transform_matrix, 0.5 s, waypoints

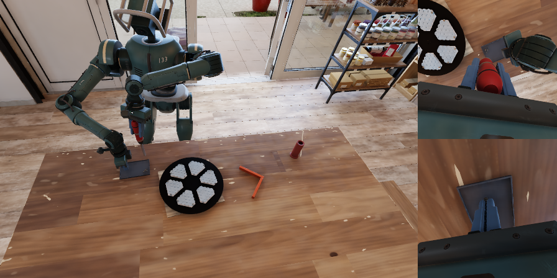R 479 -112 31, 0 1 -100, -97 -25 0, 2. L 475 -5 290, 24 -9 -97, -36 -93 0, 30. Base. Camera 1100 282 983, -66 1 -75, -2 100 4
right matrix: 0.251 -0.968 0.002 0.479 -0.968 -0.251 0.010 -0.112 -0.009 -0.005 -1.000 0.031; gripper: 0.002
left matrix: 0.902 -0.360 0.239 0.475 -0.348 -0.933 -0.090 -0.005 0.255 -0.002 -0.967 0.290; gripper: 0.030
base: 0.000 0.000 0.000

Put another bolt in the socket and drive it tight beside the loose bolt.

right matrix: 0.602 -0.798 -0.039 0.478 -0.780 -0.598 0.184 -0.099 -0.170 -0.081 -0.982 0.054; gripper: 0.000
left matrix: 0.902 -0.360 0.239 0.475 -0.348 -0.933 -0.090 -0.005 0.256 -0.002 -0.967 0.291; gripper: 0.000
